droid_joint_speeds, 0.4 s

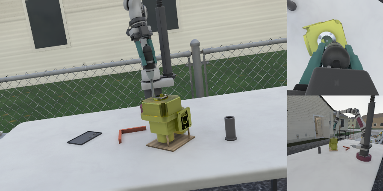R joints 6 25 64 -16 90 -60, 500 -7 1112, 27 15 -95, 45 -90 -1, 35. Camera 1689 -28 1258, -97 -2 -23, 2 99 -14

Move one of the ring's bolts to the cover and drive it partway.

[0.00, 0.02, -0.13, -0.06, 0.14, -0.04, 0.68]
